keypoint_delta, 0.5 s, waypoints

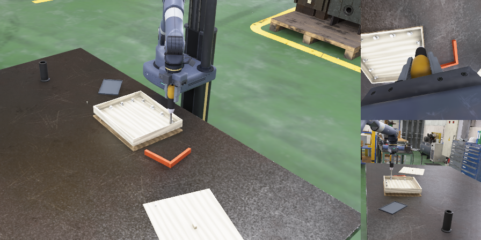R 14 880 1557, -1 100 0, 76 0 -65, 36. Base. Camera 1062, 3 54 84, 100 -5 0

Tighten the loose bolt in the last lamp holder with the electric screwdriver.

R500498499526499478473499526 B500500500
